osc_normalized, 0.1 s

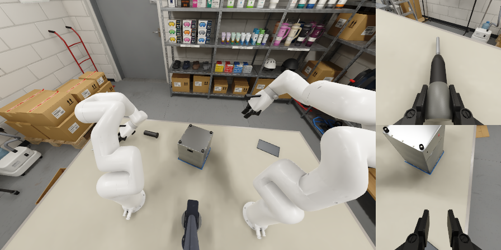R 537 -288 1058, -9 50 -86, 99 17 0, 30. L 440 600 800, -48 70 -53, 83 56 0, 34. Camera -81 9 1568, 68 8 -73, 11 -99 0

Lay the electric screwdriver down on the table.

[0.000, 0.000, 0.000, 0.000, 0.000, 0.000, 0.33, 0.000, 0.000, -0.011, 0.008, -0.003, 0.000, 0.56]
